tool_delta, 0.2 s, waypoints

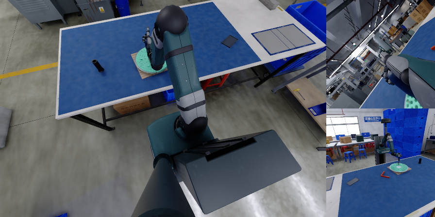R -157 508 709, -86 -7 51, 51 0 86, 0, tips 66 95 80, 22 45 78, 5 45 78. Base. Camera 733, 0 93 36, 100 0 0

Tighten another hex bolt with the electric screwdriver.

R494500500500499500500t498501500i500499494m500501495 B500500500
